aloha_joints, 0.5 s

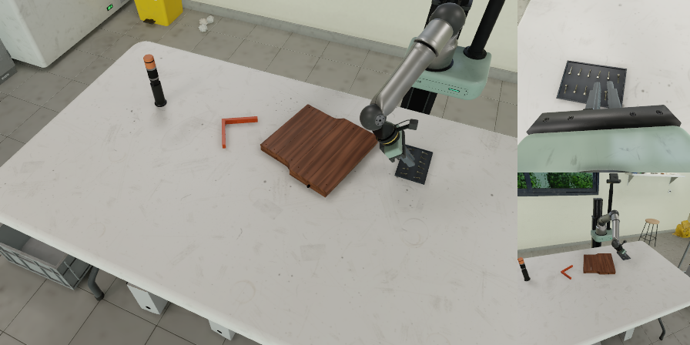R joints -3 54 -22 74 54 85 41, 632 37 806, -16 64 -75, 97 25 0, 12. Torso joints 402. Base. Camera 1635 2 1849, -56 -29 -77, -42 91 -3
[-0.059, 0.945, -0.390, 1.290, 0.940, 1.479, 0.724, 0.11, 0.402, 0.000, 0.000, 0.000]

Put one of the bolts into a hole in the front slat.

[0.014, 0.957, -0.335, 1.334, 1.079, 1.474, 0.755, 0.11, 0.402, 0.000, 0.000, 0.000]
